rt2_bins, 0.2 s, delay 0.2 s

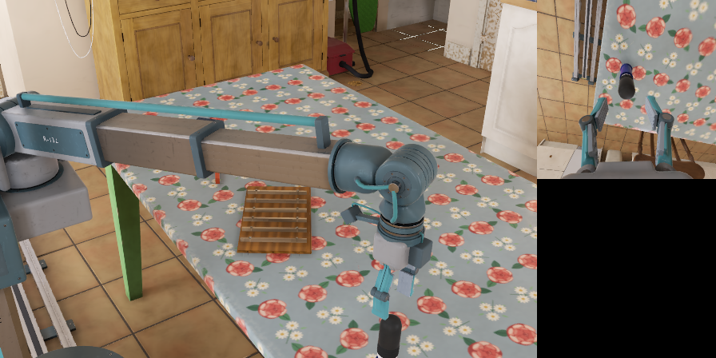R 439 -817 245, 0 0 -100, 96 29 0, 60. Base. Camera -124 -1386 914, 44 75 -50, 86 -52 -2

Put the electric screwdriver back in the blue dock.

0 128 128 129 128 128 128 96 128 128 128
